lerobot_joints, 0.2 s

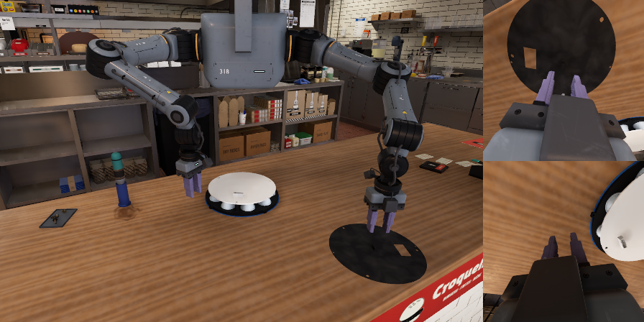R joints 87 34 -120 113 -60 -13 -73, 372 -164 121, -2 2 -100, -85 53 3, 28. L joints 67 50 -90 69 -68 -7 108, 514 411 85, 0 0 -100, 0 -100 0, 36. Torso joints 494. Base. Camera 1249 25 597, -92 -3 -38, -3 100 0
{"right_j1.pos": 86.9, "right_j2.pos": 34.1, "right_j3.pos": -120.1, "right_j4.pos": 112.5, "right_j5.pos": -60.4, "right_j6.pos": -12.6, "right_j7.pos": -72.9, "right_grip.pos": 29, "left_j1.pos": 66.9, "left_j2.pos": 49.8, "left_j3.pos": -90.3, "left_j4.pos": 68.9, "left_j5.pos": -67.9, "left_j6.pos": -7.2, "left_j7.pos": 107.5, "left_grip.pos": 38, "t1.pos": 494.4, "forward.pos": 0.0, "left.pos": 0.0, "turn_left.pos": 0.0}

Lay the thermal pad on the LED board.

{"right_j1.pos": 88.0, "right_j2.pos": 40.0, "right_j3.pos": -120.1, "right_j4.pos": 109.3, "right_j5.pos": -60.0, "right_j6.pos": -10.1, "right_j7.pos": -74.7, "right_grip.pos": 29, "left_j1.pos": 65.6, "left_j2.pos": 48.8, "left_j3.pos": -90.7, "left_j4.pos": 66.8, "left_j5.pos": -66.2, "left_j6.pos": -7.1, "left_j7.pos": 106.3, "left_grip.pos": 38, "t1.pos": 494.6, "forward.pos": 0.0, "left.pos": 0.0, "turn_left.pos": 0.0}
